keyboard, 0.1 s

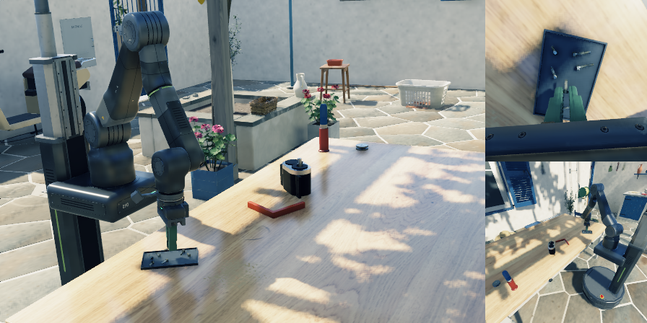R -219 639 1377, -6 100 -2, -37 -1 93, 8. Base. Camera 1441, -1 29 96, 100 5 0

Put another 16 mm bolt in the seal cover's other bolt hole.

> d9 r9 w12 i2 q2 l1 x8
